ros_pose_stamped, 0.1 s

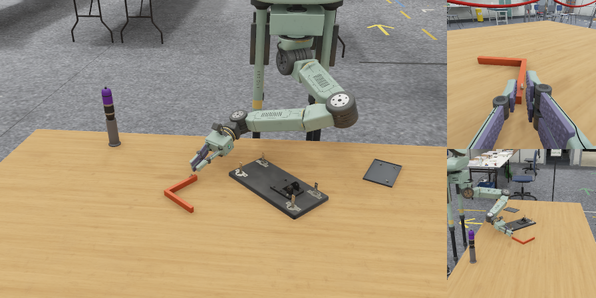R 669 -323 48, 80 -53 -29, -55 -83 0, 13. Base. Camera 1839 -107 788, -86 -9 -50, -10 99 -1
pose: {position: {x: 0.6689, y: -0.3227, z: 0.0484}, orientation: {x: 0.768, y: -0.230, z: 0.572, w: 0.174}}
gripper: {position: 0.0128}
base: {forward: 0.0000, left: 0.0000, turn_left: 0.000}

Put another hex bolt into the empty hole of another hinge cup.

pose: {position: {x: 0.6732, y: -0.3244, z: 0.0398}, orientation: {x: 0.761, y: -0.229, z: 0.581, w: 0.175}}
base: {forward: 0.0000, left: -0.0001, turn_left: 0.000}
